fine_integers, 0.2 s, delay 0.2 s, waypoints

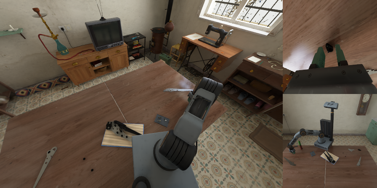R 460 -389 28, -2 0 -100, -2 100 0, 33. Base. Camera 15 156 779, 61 -8 -78, -13 -99 0
46036,-38949,2845,245,-31232,67,3261,0,0,0

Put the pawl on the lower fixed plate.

46018,-38951,1417,403,-31259,-45,3261,10,0,5
